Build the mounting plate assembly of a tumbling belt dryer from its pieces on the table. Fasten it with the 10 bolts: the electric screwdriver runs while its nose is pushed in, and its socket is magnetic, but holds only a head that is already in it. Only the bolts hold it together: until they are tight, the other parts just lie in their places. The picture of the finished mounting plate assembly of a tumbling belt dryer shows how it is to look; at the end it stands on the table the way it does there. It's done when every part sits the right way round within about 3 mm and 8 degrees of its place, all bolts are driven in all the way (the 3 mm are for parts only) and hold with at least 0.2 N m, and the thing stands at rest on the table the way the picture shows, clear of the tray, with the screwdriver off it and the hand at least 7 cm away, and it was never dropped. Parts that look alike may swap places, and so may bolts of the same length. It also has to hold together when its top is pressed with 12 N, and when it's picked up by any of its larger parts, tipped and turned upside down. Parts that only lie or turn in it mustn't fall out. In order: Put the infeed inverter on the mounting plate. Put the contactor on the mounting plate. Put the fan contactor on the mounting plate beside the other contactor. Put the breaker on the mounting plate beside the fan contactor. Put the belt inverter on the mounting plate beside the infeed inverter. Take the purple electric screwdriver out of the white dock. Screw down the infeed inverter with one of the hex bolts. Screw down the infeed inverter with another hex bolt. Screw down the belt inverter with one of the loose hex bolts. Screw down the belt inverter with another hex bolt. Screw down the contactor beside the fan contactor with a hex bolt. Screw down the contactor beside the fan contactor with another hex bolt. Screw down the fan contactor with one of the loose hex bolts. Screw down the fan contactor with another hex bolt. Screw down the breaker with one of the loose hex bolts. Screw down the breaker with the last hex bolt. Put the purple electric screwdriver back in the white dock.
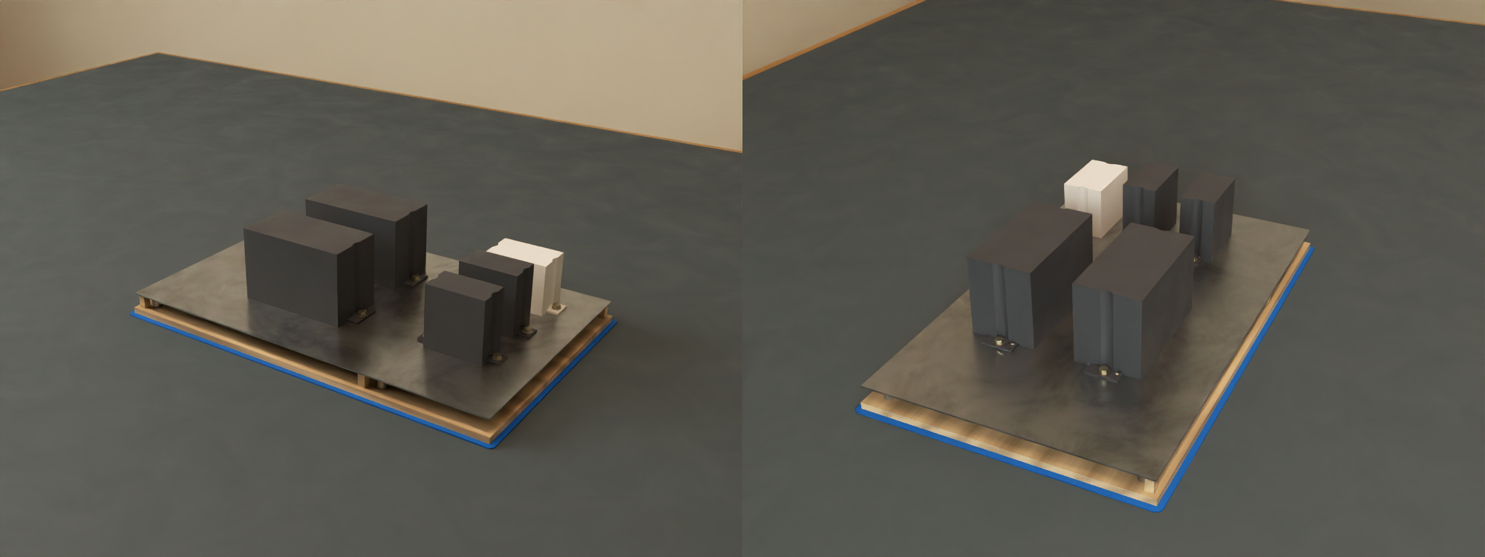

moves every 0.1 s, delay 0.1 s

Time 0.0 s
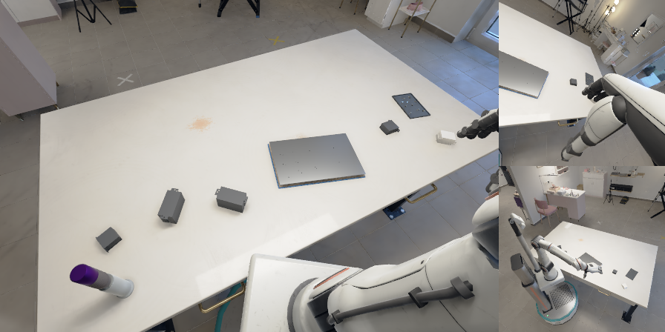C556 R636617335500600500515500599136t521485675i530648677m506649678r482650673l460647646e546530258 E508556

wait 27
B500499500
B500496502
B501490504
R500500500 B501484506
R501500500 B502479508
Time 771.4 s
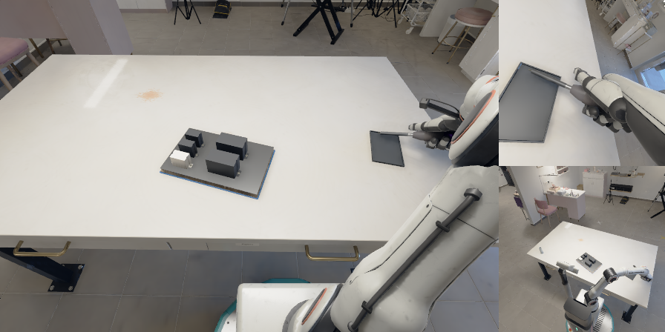C550 R647648384493598481556519580000t592635613i531545596m508545581r484545571l459560563e571542295 E500550

hold
hold
hold
hold
hold
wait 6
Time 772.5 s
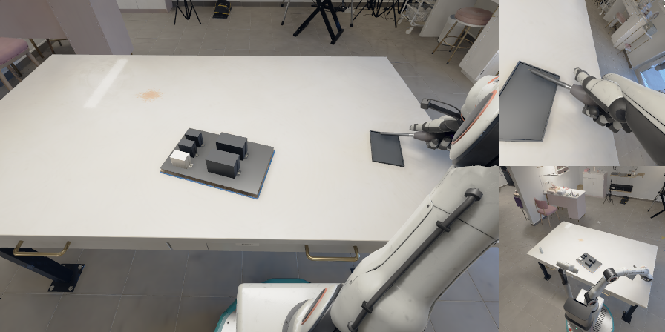C550 R647648383493598481556520580000t592635613i531545596m508545581r484545571l459560563e572542295 E500550

hold
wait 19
R499497499
R499495499
R499491499
R495486501499498500500
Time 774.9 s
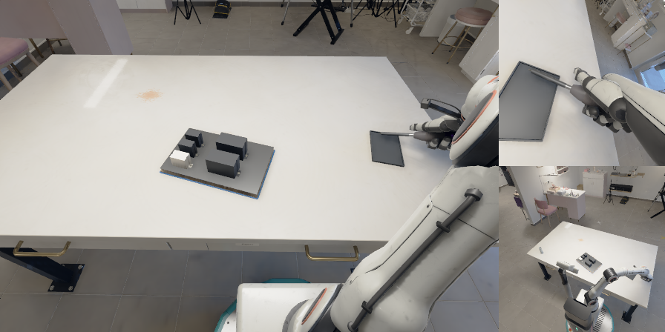C550 R647648383493598481556520580000t592635613i531545596m508545581r484545571l459560563e571542295 E500550

R489480503497495500500
R478475506493491499500
R467472509489487498500
R459471511487485497500
R455471512487484496500
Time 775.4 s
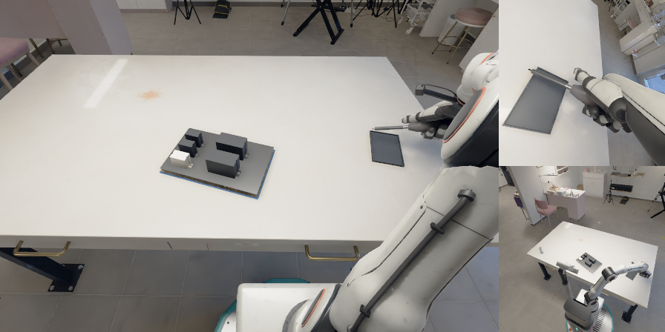C550 R639638385498596471546527585000t592636613i531545596m508545581r484545571l459560563e567541295 E500550

R451470512487484495500
R450472511487486494500
R449474511488487494500
R448474512489487493500
R448475511490488492500
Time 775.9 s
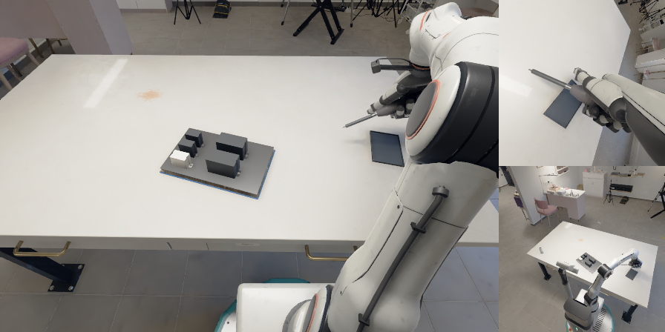C550 R615623390520586452526543587000t592636613i531546596m508545581r484545571l459560563e557539298 E500550

R447476510490489491500
R447478509491490491500
R445479508493491491500
R445480506494491491500
R444481504495492490500
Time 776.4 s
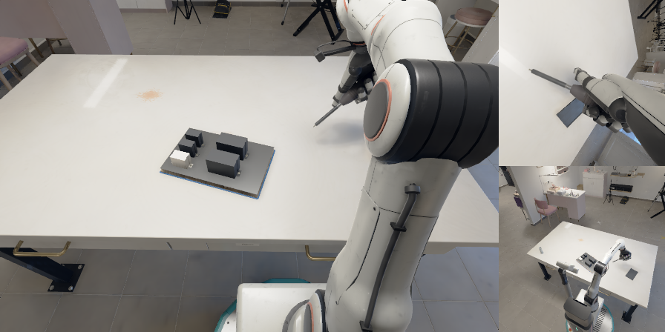C551 R585609396546570446517553583000t592636613i531546596m508545581r484545571l459560563e544539301 E500550

R445482503496493490500
R443483502497492490500
R445485501498493490500
R445486500498494490500
R445486499499494491500
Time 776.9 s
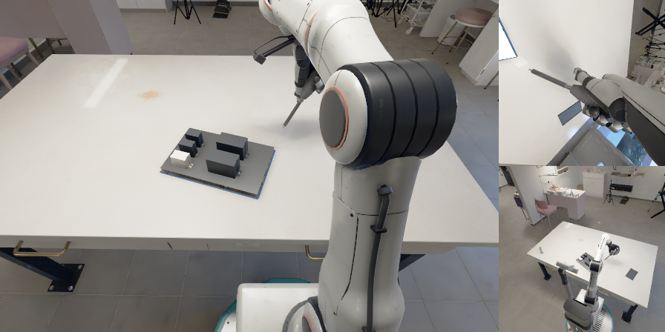C551 R559600398565557450516554583000t592636613i531546596m508545581r484545571l459560563e535540301 E500550

R445486497501494491500
R445487494502494491500
R446489493502494491500
R447490492503495491500
R446490490504495492500
